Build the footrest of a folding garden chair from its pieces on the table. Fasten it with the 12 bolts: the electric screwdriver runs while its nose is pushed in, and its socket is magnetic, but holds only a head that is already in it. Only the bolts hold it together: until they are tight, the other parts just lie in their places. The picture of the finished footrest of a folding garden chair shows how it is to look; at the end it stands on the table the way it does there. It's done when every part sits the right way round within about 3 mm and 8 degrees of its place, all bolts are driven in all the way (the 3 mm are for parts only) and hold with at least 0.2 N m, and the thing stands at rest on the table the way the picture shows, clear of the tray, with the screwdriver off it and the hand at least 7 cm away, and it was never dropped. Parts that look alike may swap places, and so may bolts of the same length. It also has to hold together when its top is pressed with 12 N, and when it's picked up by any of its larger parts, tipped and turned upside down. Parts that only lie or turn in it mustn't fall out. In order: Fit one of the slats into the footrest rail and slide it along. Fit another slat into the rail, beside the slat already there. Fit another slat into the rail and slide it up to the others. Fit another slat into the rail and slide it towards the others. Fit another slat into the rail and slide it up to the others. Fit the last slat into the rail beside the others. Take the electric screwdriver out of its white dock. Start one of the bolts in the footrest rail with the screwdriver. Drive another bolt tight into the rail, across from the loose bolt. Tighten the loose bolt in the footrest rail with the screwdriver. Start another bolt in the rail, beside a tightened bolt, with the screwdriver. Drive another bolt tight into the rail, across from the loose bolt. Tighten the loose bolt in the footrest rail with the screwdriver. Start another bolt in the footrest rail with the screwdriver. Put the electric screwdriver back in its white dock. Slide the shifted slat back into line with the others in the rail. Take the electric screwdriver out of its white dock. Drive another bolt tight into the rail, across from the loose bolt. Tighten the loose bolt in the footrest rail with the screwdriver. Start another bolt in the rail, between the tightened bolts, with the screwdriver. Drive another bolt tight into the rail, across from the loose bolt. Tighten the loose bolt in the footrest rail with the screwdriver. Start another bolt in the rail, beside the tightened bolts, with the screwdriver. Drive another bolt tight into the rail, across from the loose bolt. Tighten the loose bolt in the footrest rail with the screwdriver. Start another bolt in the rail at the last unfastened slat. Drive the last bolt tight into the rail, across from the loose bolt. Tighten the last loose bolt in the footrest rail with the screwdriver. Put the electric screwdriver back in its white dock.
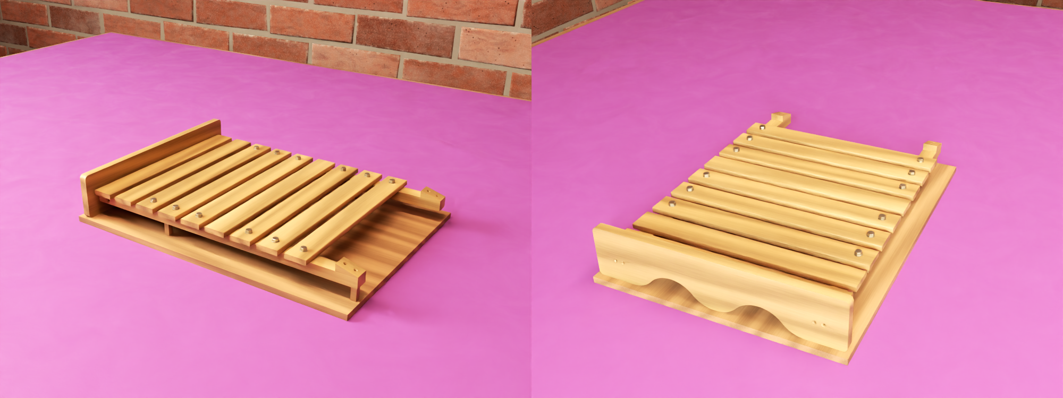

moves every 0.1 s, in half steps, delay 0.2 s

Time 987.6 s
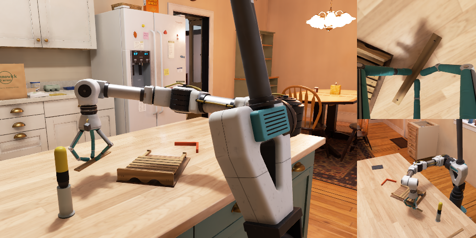C511 R415591502501600500405501532021t500481667i513509666m487509666e502529512

hold
hold
hold
hold
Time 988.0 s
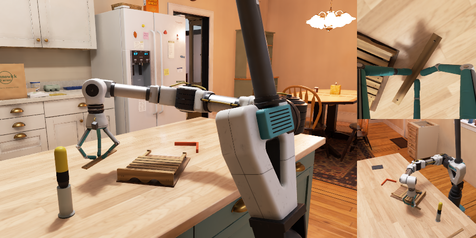C511 R420591506500600500405500532021t500481667i513509666m487509666e507529518

hold
hold
hold
hold
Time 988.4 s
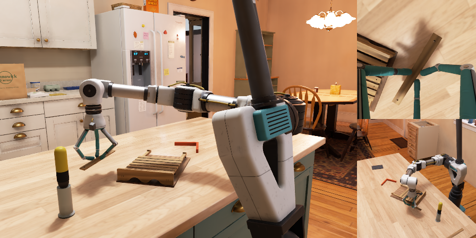C511 R419591506501600500405501532021t500481667i513509666m487509666e508529519

hold
hold
hold
hold
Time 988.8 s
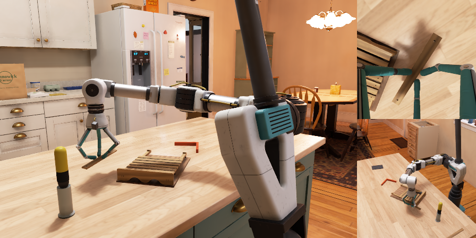C511 R419591506501600500405500532021t500481667i513509666m487509666e507529518

hold
hold
hold
hold
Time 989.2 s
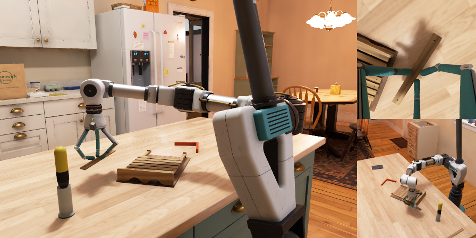C511 R419591506501600500405501532021t500481667i513509666m487509666e507529518

hold
hold
hold
hold
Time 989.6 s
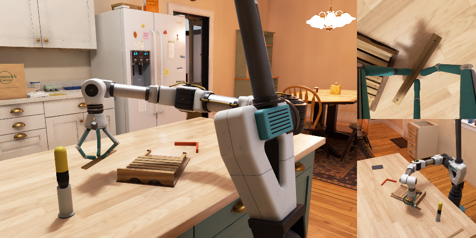C511 R419591506501600500405500532021t500481667i513509666m487509666e508529518

hold
hold
hold
hold
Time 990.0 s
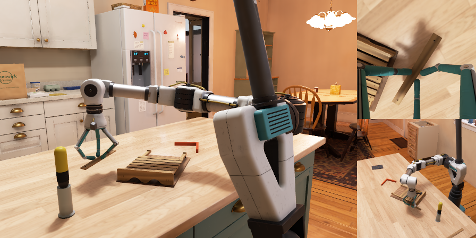C511 R419591506501600500405501532021t500481667i513509666m487509666e507529518

hold
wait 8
R510496505500506500500
R526492518500514500500
R550486536500530500500
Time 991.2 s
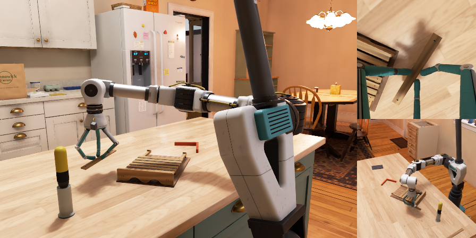C511 R419591506501600500405500532021t500481667i513509666m487509666e507529518

R572482557500544500500
R587482570500558500500
R593490578499568498500
R596496581499572498500
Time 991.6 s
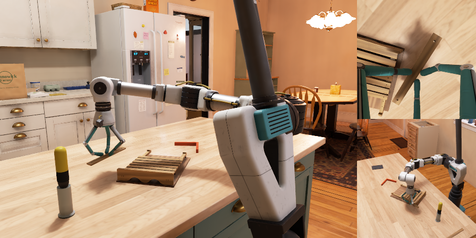C511 R427589513500600500413500548021t500481667i513509666m487509666e514528525

R597500583499574498500
R599498581499574498500
R602498582499574498500
R603496580500574497500
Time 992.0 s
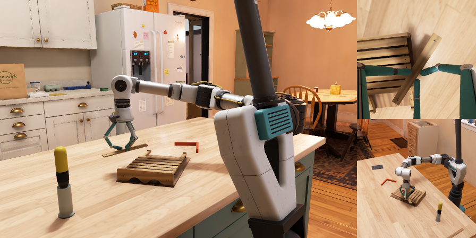C511 R444589527500600500440500580021t500481667i513509666m487509666e529529537

R603496580502574499500
R599498579502574499500
R595504577500574500500
R588514572499566498500
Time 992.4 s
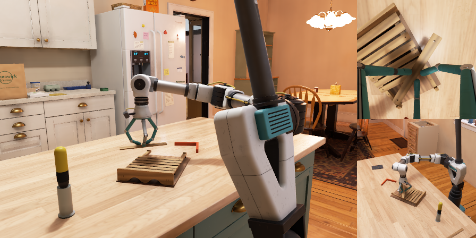C511 R461589541500600499479501598021t500481667i513509666m487509666e547531546

R582524564499552498500
R568530552500538497500
R552528539502526499500
R535522525502516499500
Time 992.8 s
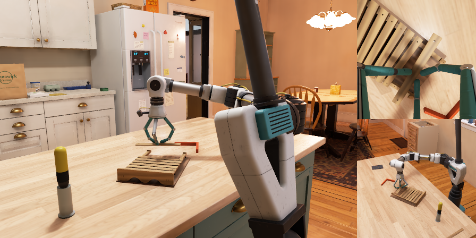C511 R477592554500600499518501598021t500481667i513509666m487509666e565533551

hold
hold
hold
hold
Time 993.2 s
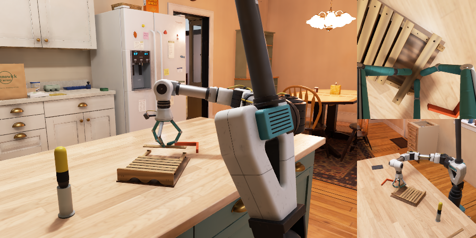C511 R482596558500600499525501597021t500481667i513509666m487509666e569535552

hold
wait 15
R500508500
R500526500
R498538501
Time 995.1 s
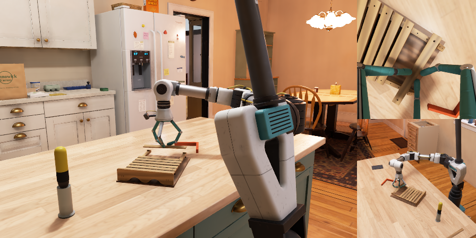C511 R482596558500600499525501597021t500481667i513509666m487509666e569535552

R498538501501500502500
R499528498
R500522497
R500514497
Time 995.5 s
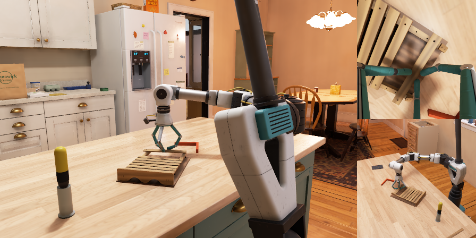C511 R481602559500600499525501597021t500481667i513509666m487509666e570537552

hold
hold
hold
R502502499500500500500
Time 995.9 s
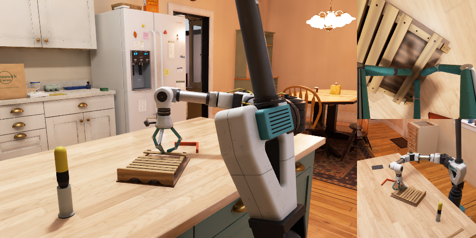C511 R481604559500600500525501597021t500482667i513510666m487510666e570539552

Rm501497499
hold
Rt500501500i500499500m500499500
Rt500499500i500501500m500501500
Ri501501500m499501500
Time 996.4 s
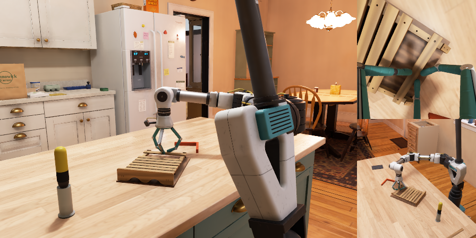C511 R481604559499600499524501597021t500482666i513510666m487510666e570539552

Rt500498500i502501500m498501500
Rt500497501i503501500m497501500
Rt500496501
R500498497
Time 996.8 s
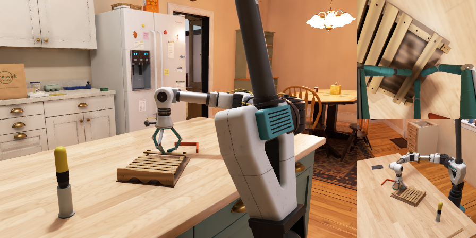C511 R481604559500600499524501597024t500481666i515511667m485511666e570539552

hold
Ri501500500m499501500
Rt500501500i502501500m498500500
Rt500500501i502500501m498500501
Ri502500501
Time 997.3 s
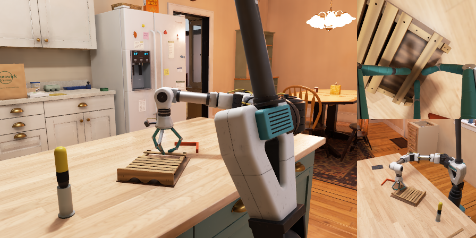C511 R481604559500600499525501597029t500478667i517511667m483512666e570539552

Rm499500501
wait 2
R499494498
R499484498
R500478497493500501500
R500476497483500504500
R502482499467500507500
